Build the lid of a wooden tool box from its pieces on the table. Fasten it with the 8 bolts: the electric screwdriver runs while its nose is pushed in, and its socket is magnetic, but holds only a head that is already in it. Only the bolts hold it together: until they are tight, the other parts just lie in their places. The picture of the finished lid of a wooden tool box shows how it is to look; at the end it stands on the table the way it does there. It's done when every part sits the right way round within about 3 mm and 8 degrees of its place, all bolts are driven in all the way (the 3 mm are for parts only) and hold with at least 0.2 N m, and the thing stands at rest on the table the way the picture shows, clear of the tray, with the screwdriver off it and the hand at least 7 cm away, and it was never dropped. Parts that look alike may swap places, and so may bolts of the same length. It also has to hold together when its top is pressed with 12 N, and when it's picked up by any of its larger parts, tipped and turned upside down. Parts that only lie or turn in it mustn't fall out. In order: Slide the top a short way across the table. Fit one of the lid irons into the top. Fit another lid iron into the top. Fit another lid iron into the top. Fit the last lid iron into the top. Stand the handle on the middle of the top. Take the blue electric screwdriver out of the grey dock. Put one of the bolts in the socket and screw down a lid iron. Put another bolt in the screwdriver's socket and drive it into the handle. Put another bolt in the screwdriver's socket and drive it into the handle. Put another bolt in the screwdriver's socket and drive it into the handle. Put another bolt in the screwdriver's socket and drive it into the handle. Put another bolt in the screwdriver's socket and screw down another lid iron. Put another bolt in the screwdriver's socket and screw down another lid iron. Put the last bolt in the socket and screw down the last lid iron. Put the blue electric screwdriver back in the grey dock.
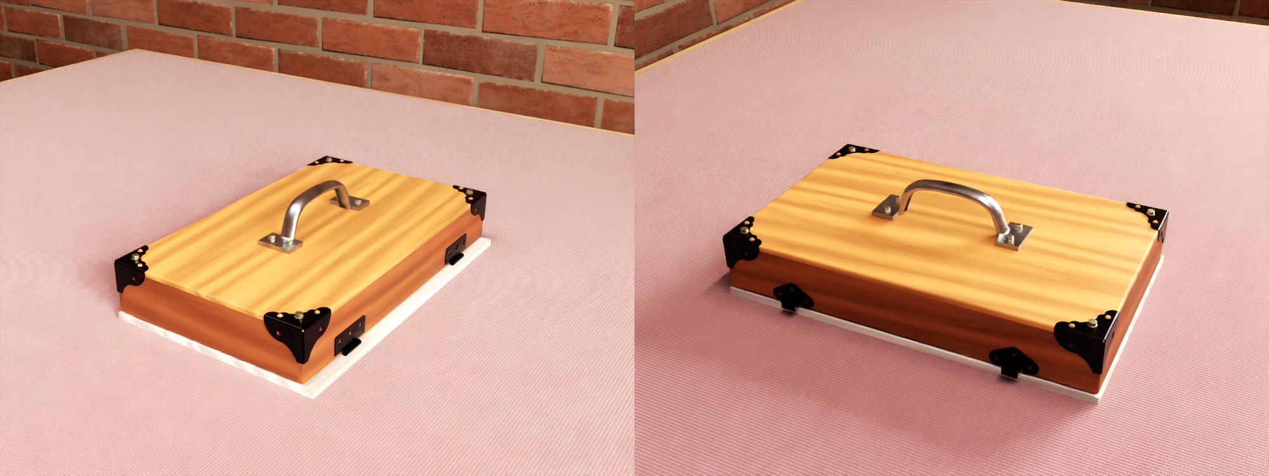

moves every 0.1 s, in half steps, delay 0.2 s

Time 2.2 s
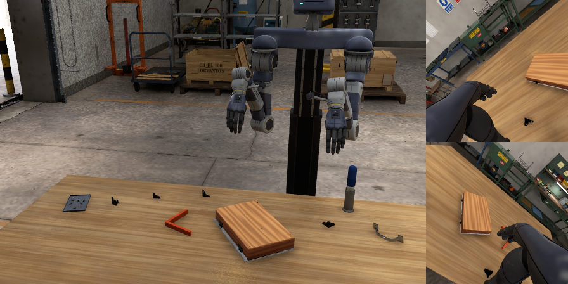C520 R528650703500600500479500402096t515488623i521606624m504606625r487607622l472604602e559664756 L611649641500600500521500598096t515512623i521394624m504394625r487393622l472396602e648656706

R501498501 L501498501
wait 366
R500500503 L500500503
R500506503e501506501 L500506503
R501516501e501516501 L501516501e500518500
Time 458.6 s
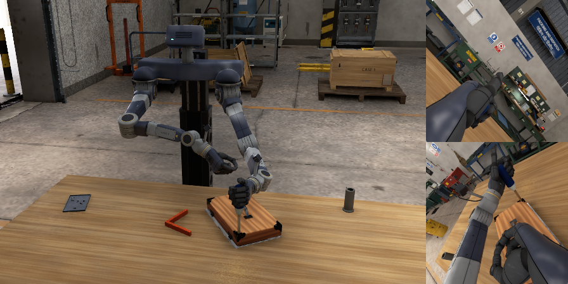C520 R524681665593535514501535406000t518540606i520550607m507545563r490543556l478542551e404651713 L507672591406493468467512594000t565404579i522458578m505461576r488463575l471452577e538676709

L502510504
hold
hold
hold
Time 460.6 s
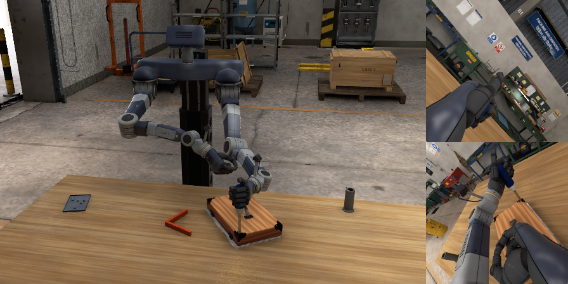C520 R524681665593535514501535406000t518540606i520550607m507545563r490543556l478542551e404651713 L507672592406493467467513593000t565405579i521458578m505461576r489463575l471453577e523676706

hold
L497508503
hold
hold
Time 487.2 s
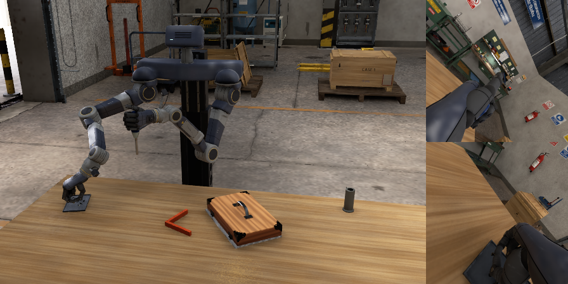C520 R345722668492600496407491464000t517539606i519551608m507545562r490543556l478542551e349653753 L402626676401490501501500600000t565405579i521459577m505462576r489463575l471453576e491693735

R523472510478480488500 L503496503
R526468510475478486500 L501494501499500499500
R528468511476478484500
R528470511476478484500 L504496501
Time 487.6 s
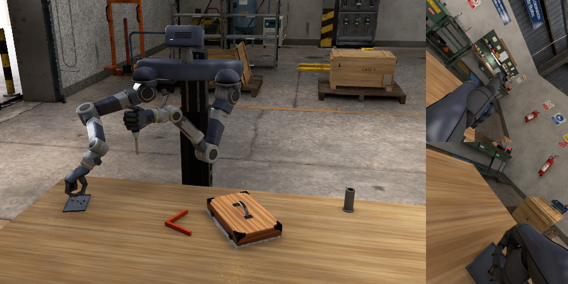C520 R350716669503598480413493452000t517539606i519551608m507545562r490543556l478542551e344652765 L402626676401490501501500600000t565405579i521459577m505462576r489463575l471453576e491693735

R529470510475478483500e491502564
R529470510476476482500
R532470510478476480500 L504496501
R533470508479478479500
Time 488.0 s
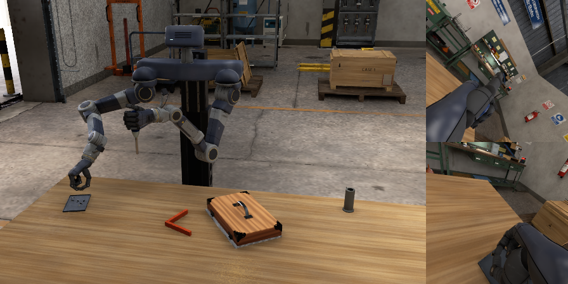C520 R357709671520592465421494439000t517539606i519551608m507545562r490543556l478542551e342652779 L403625676401490501501501600000t565405579i521459577m505462576r489463575l471453576e491693735

R534472507480478477500
R536472508482478476500
R539472505480480474500e491466519 L504496501
R543474503481480473500
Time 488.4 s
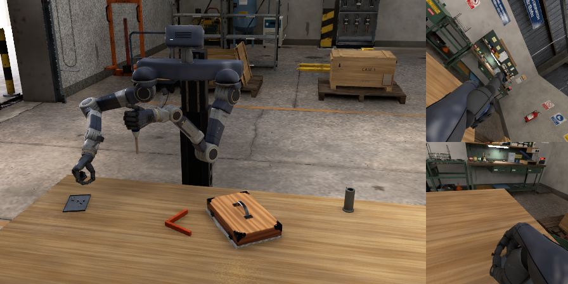C520 R365703672542580457432497427000t517539606i519551608m507545562r490543556l478542551e342651788 L403625676401490501501501600000t565405579i521459577m505462576r489463575l471453576e491693734

R548476503484480473500
R551476503486482471500 L501496501499500499500
R554478503484486470500
R557482502485490468500 L504496501
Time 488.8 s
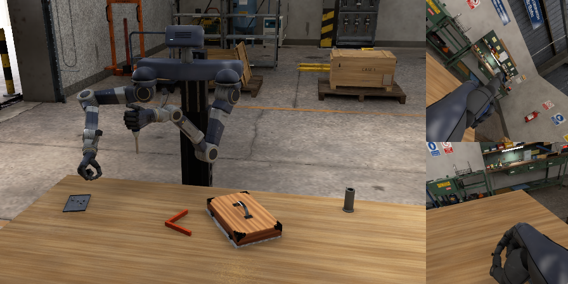C520 R375697672563564456443500418000t517539606i519551608m507545562r490543556l478542551e339636786 L403625676401490501501501600000t565405579i521459577m505462576r489463575l471453576e491693734

R568486502485490465500
R575490503485492465500
R581500502484496467500 L503496503
R582506501483502468500
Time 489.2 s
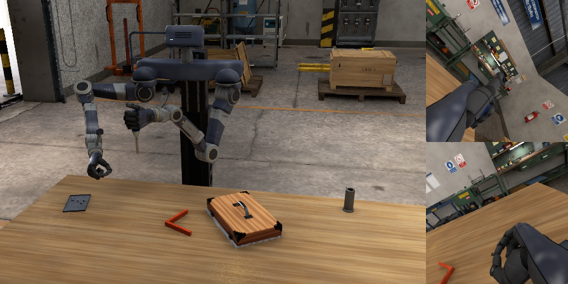C520 R389694672579541455449505414000t517539606i519551608m507545562r490543556l478542551e339630777 L403625675401490501501501600000t565405579i521459577m505462576r489463575l471453576e491693734

R586512499481506470500 L503496503
R589516499480510471500e548648524
R588520501480514474500 L506496503
R584522502480514477500 L506496503499498499500
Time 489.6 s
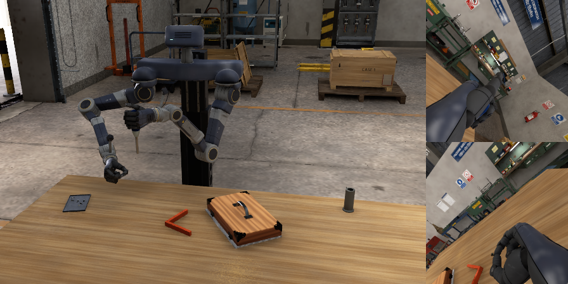C520 R408695671584515448446505416000t517539606i519551608m507545562r490543556l478542551e345659782 L403625676401490501501501600000t565405579i521459577m505462576r489463575l471453576e491693734

R572524503481512483500
R565524502484512485500 L501496501
R555520501487510488500e552552484
R544516502487508491500 L504496501
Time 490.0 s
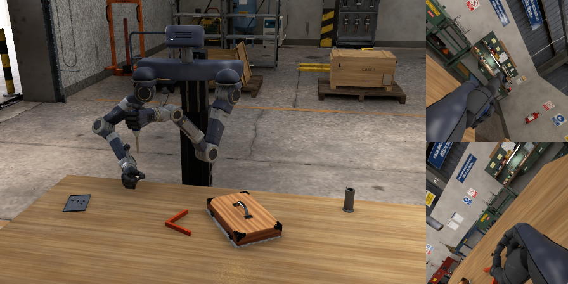C520 R424700671579495439439502421000t517539606i519551608m507545562r490543556l478542551e360681784 L403624675400490500500502600000t565405579i521459577m505462576r489463575l471453576e491693734

R534512501490506494500
R526508501494506495500
R514502502 L503496503
R506500503499500499500
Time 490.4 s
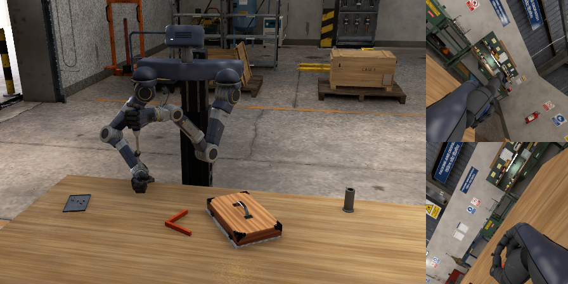C520 R431702671575486435435500424000t517539606i519551608m507545562r490543556l478542551e368688781 L404624675400490500500502600000t565405579i521459577m505462576r489463575l471453576e491692734

hold
hold
hold
hold
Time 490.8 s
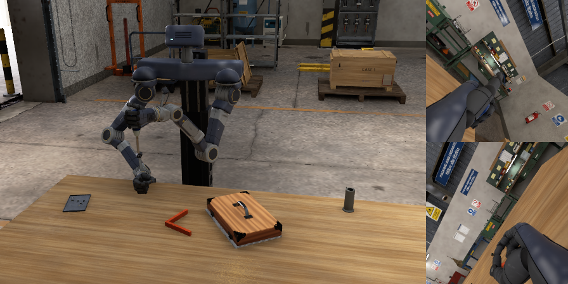C520 R432703671575485435435500424000t517539606i519551608m507545562r490543556l478542551e368688781 L404624675400490500500502600000t565405579i521459577m505462576r489463575l471453576e491692734

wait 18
Rt501503498
hold
hold
Ri501496497
L504500501
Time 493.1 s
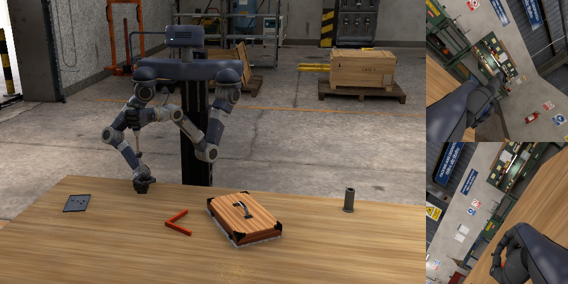C520 R432703671575485435435500424000t517539606i519551608m507545562r490543556l478542551e368688781 L404624675400490500500502600000t565405579i521459577m505462576r489463575l471453576e491692734

L513506498499494499500
L522516493497486500500
L529524491497480500500
L536530487496476502500
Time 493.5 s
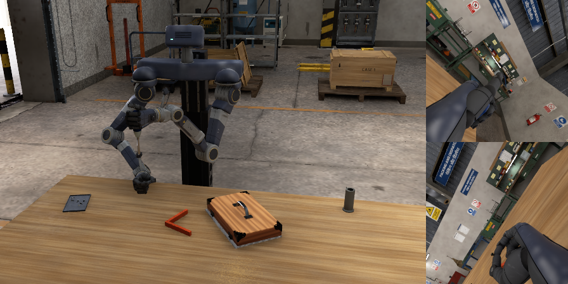C520 R432703671575485435435500424000t518538606i519551608m507545562r490543556l478542551e368688781 L406626674401490496495503600000t565405579i521459577m505462576r489463575l471453576e492694736

L542534483496474502500
L544538480496470502500
L540538482496470502500
L535536485496474502500
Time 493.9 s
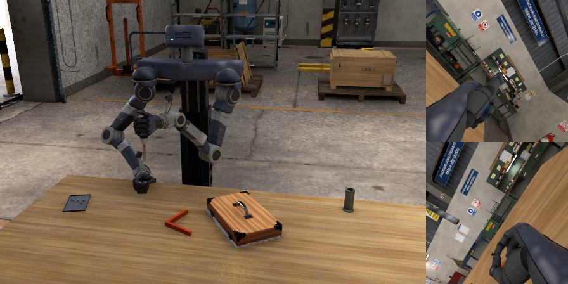C520 R432703671575485435435500424000t518538606i519551608m507545562r490543556l478542551e368688781 L414634669404488476475506597000t565405579i521459577m505462576r489463575l471453576e496698746

L528536487496480502500
L521538492499486501500
L510538498500492500500
L504534501
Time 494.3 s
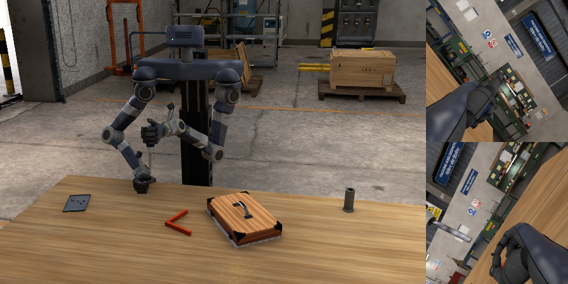C520 R432703671575485435435500424000t518538606i519551608m507545562r490543556l478542551e368688781 L421642666409486462461508592000t565405579i521459577m505462576r489463575l471453576e499701754

L503528503
L503520503
L500510503
hold
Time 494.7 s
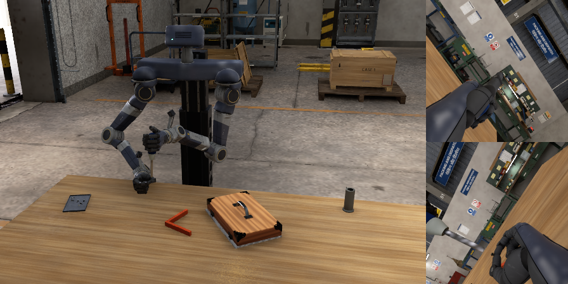C520 R432703671575485435435500424000t518538606i519551608m507545562r490543556l478542551e368688781 L421649666409486461460508591000t565404579i521459577m505462576r489463575l471453576e502702756

hold
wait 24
Rt500504498
hold
hold
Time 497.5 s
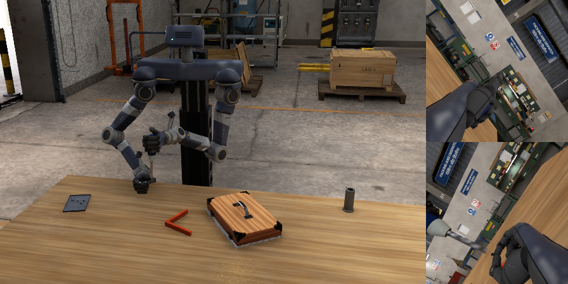C520 R432703671575485435435500424000t518538606i519551608m507545562r490543556l478542551e368688781 L421649666409486461460508591000t565404579i521459577m505462576r489463575l471453576e502702757

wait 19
L502502504
L500508506
L500510506
hold
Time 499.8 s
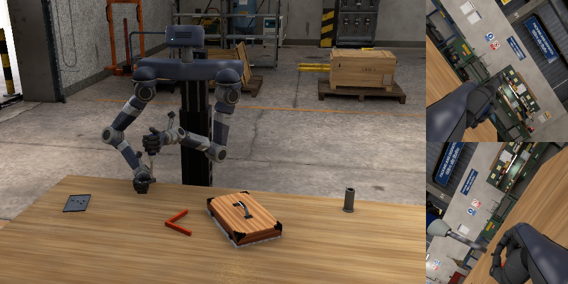C520 R432703671575485435435500424000t518539606i519551608m507545562r490543556l478542551e368688781 L421650666409486461460508591000t565404579i521459577m505462576r489463575l471453576e502702757

hold
L500498503
hold
hold
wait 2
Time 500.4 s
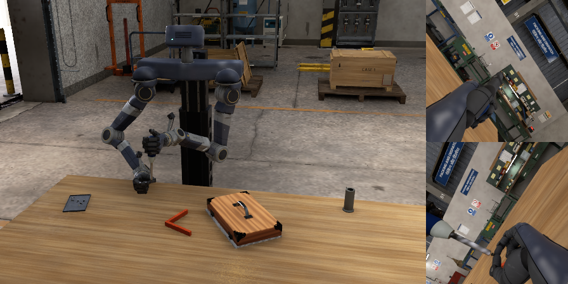C520 R432703671575485435435500424000t518539606i519551608m507545562r490543556l478542551e368688781 L421651666409486461460508591000t565404579i521459577m505462576r489463575l471453576e503702757

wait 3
L502500504
L502502504
L503502503
L501502501
hold
L501500501
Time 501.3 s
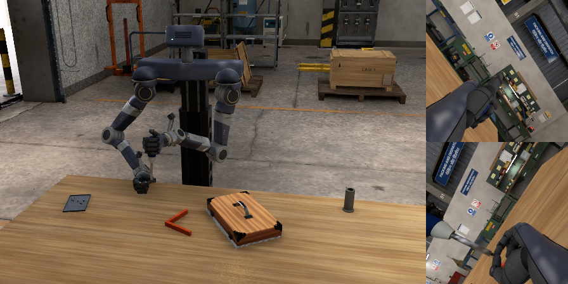C520 R432703671575485435435500424000t518539606i519551608m507545562r490543556l478542551e368688781 L421652666409486461460508591000t565404579i521459577m505462576r489463575l471453576e503702758

hold
L503500503
L504498504
L503498505
hold
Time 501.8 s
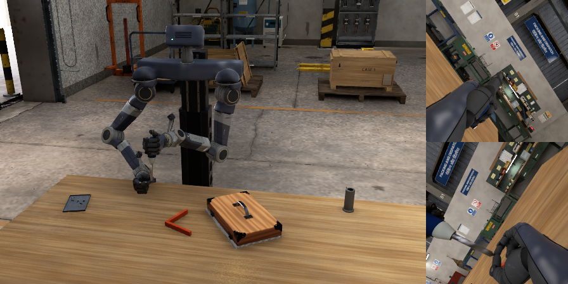C520 R432703671575485435435500424000t518539606i519551608m507545562r490543556l478542551e368688781 L421652666409486461460508591000t565405579i521459577m505462576r489463575l471453576e503702758

hold
L500498503
L499498501
hold
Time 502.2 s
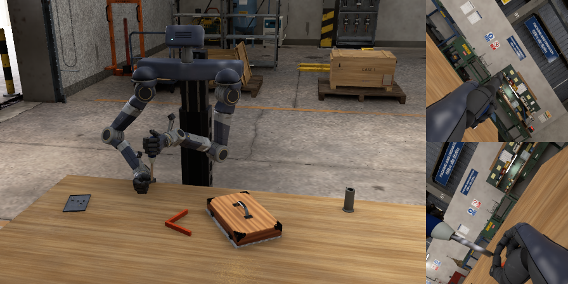C520 R432703671575485435435500424000t517539606i519551608m507545562r490543556l478542551e368688781 L421652667409486461460508591000t565404579i521459577m505462576r489463575l471453576e503702758

L501498501
L503498500
L503498500500498500500
L503500503
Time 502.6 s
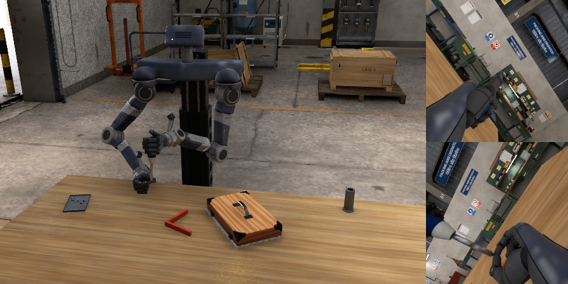C520 R432703671575485435435500424000t517539606i519551608m507545562r490543556l478542551e368688781 L421652666409486461460508591000t565404579i521459577m505462576r489463575l471453576e503702758

hold
hold
L502498504
hold
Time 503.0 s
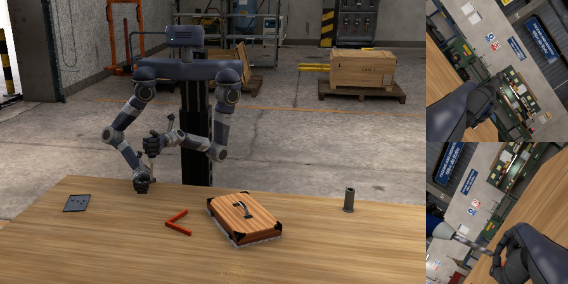C520 R432703671575485435435500424000t517539606i519551608m507545562r490543556l478542551e368688781 L421652666409485460459508591000t565404579i521459577m505462576r489463575l471453576e503702758

hold
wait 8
L501500501
hold
L501500501
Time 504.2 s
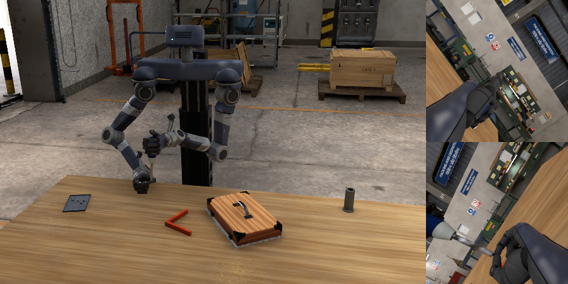C520 R432703671575485435435500424000t517539606i519551608m507545562r490543556l478542551e368688781 L421652666409485460459508591000t565405579i521459577m505462576r489463575l471453576e503702758

L500498503
L500492503
L501486501
L504476501
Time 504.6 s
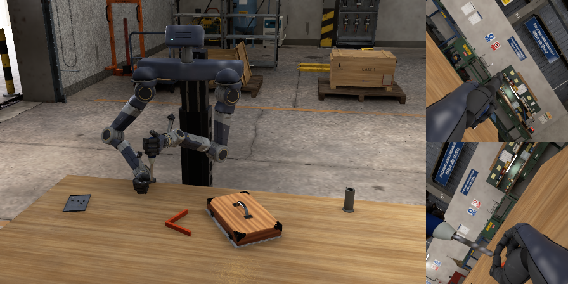C520 R432703671575485435435500424000t517539606i519551608m507545562r490543556l478542551e368688781 L421652666409486460459508591000t565404579i521459577m505462576r489463575l471453576e503702758

L504474501
Rt501504498 L503484503
hold
hold
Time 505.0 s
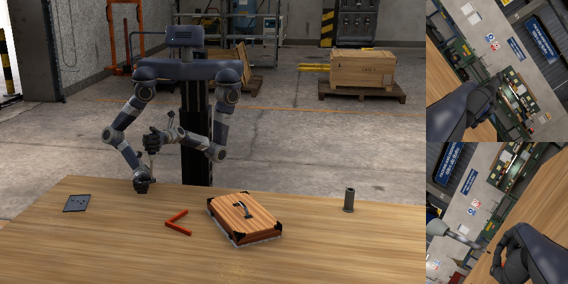C520 R432703671575485435435500424000t517539605i520550607m507545562r490543556l478542551e368688781 L421648666410485460459507591000t565404579i521459577m505462576r489463575l471453576e502702757

hold
L501498501
hold
hold
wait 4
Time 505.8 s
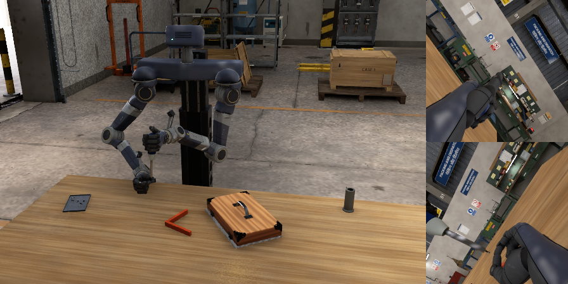C520 R432703671575485435435500424000t518539605i520550607m507545562r490543556l478542551e368688781 L421648666409485460459508591000t565404579i521459577m505462576r489463575l471453576e501702757

hold
hold
hold
hold
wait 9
